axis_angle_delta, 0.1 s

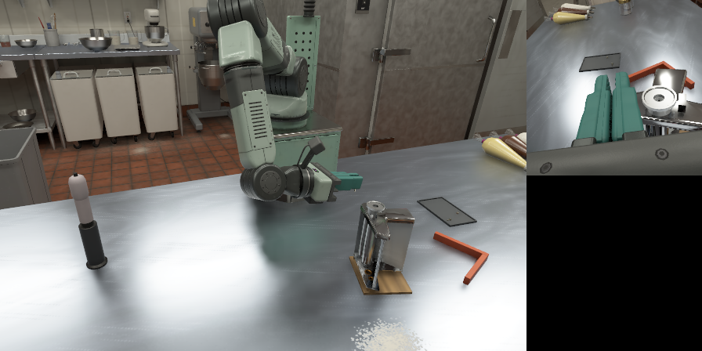R 392 -26 223, -3 98 -17, 100 3 0, 6. Camera 975 -466 579, -84 32 -44, 35 94 1

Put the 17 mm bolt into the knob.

position: 0.2 0.1 -0.1; gripper: 0.0
